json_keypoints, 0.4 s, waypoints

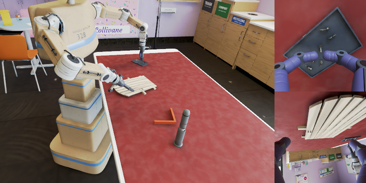R 392 -57 107, 24 72 -65, -87 45 18, 110, tips 0 -64 146, 0 63 147. L 353 555 32, 0 0 -100, 41 -91 0, 7, tips 0 12 130, 0 -11 131. Base. Camera 693 -1058 758, -18 81 -56, 97 25 6
{"right": {"points": [363.3, -143.9, 184.3, 448.6, -86.5, 94.6, 335.3, -27.6, 118.6], "thumb": [0.0, -63.6, 146.1], "index": [0.0, 62.9, 146.6]}, "left": {"points": [353.2, 555.3, 152.3, 358.7, 542.7, 32.3, 347.5, 567.1, 32.3], "thumb": [0.0, 12.3, 129.9], "index": [0.0, -11.3, 130.5]}, "base": [0.0, 0.0, 0.000]}

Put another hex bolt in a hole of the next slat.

{"right": {"points": [363.2, -143.9, 184.3, 448.5, -86.6, 94.6, 335.2, -27.7, 118.6], "thumb": [0.0, -64.0, 145.9], "index": [0.0, 62.6, 146.5]}, "left": {"points": [353.2, 554.0, 146.3, 358.8, 541.4, 26.4, 347.5, 566.1, 26.3], "thumb": [0.0, 12.6, 129.6], "index": [0.0, -11.7, 130.7]}, "base": [-0.1, 0.2, 0.000]}
